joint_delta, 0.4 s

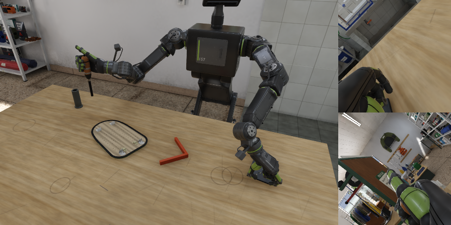R joints 40 38 -20 97 133 86 -32, 579 -505 360, 87 -49 10, -50 -86 11, 0, tips 66 95 80, 21 43 79, 5 37 74, -11 39 75, -30 52 78. L joints 88 22 -125 45 -102 75 -67, 631 353 23, -1 0 -100, -15 -99 0, 26, tips 16 -19 107, 16 -75 108, 6 -44 74, -10 -40 66, -21 -39 59. Torso joints 363. Base. Camera 1330 255 728, -78 -32 -54, -38 93 0

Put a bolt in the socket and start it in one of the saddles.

R502500500501503501495500t499500501i500499496m500501496r500501498l501500499 L474502501500485478521500t500500500i499500500m500500500r500500500l500500500 T499 B500500500
